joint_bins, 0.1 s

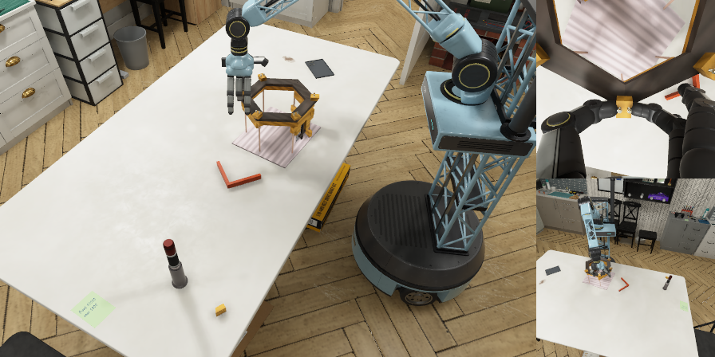R joints 13 48 20 78 -13 57 -86, 851 13 198, -1 6 -100, -8 100 6, 17, tips 0 -23 158, 30 94 176, 0 16 160, -30 94 176. Torso joints 505. Base. Camera 581 1306 1154, 9 -67 -73, -99 -13 0

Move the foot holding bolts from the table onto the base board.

128 128 128 128 128 128 128 2 128 128 128 128 128 128 128 128 128 128 128 128 128 128 128 128
